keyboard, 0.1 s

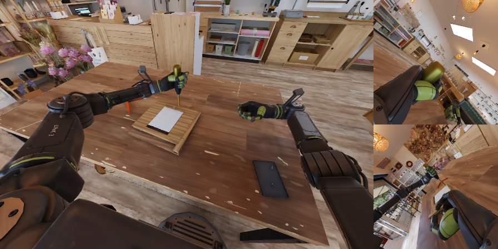R 235 365 387, -82 13 -56, -57 0 82, 6, tips 17 32 106, 18 62 108, 6 44 74, -10 40 66, -21 39 59. L 13 287 552, 92 -7 -38, -37 16 -92, 0, tips 36 -63 102, 20 -35 72, 5 -34 72, -9 -29 68, -21 -28 67. Base. Head 17 47. Camera 540, 0 73 68, 100 0 0

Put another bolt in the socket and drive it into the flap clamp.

L> a2 f8 w8 q2 middle 1 0 0
